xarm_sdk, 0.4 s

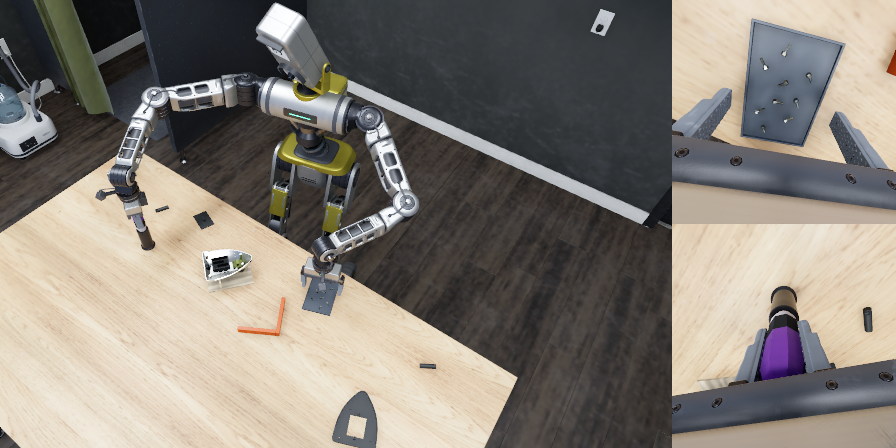R 515 -412 895, 0 0 -100, -74 -67 0, 32. L 473 229 803, 0 0 -100, 10 -99 0, 110. Base. Camera 1345 524 2222, -62 -19 -76, -35 94 5
right.set_servo_cartesian([515.0, -411.9, 895.5, 180.0, 0.2, -47.8])
right.set_gripper_position(246)
left.set_servo_cartesian([472.8, 229.4, 803.5, 179.8, 0.2, 5.9])
left.set_gripper_position(849)
base.move(0.0, 0.0, 0.0)

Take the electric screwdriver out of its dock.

right.set_servo_cartesian([515.0, -411.9, 897.6, 179.9, 0.2, -47.8])
right.set_gripper_position(169)
left.set_servo_cartesian([472.1, 228.1, 804.5, 179.8, 0.2, 7.4])
left.set_gripper_position(818)
base.move(0.1, 0.0, 0.0)
